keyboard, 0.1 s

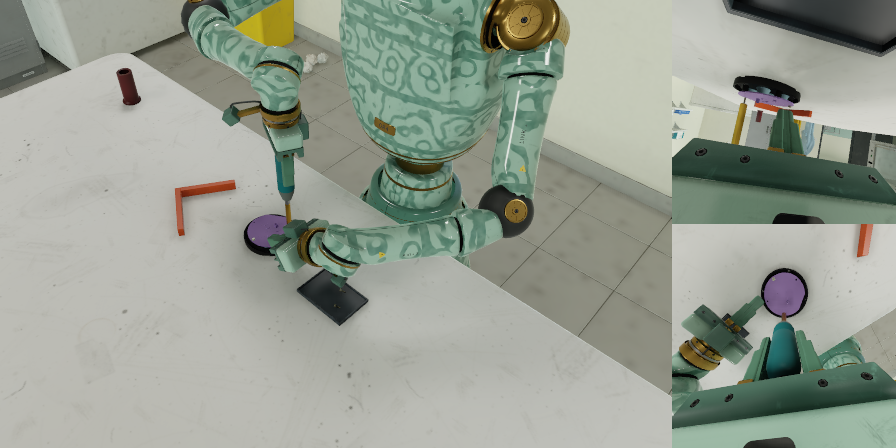R -92 699 836, 0 100 0, -32 0 95, 33. L -115 822 776, -61 52 59, -70 0 -72, 0. Camera 1630, 0 71 71, 100 0 0

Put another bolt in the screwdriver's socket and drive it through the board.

R> d1 f1 x10 L> a7 f1 w7
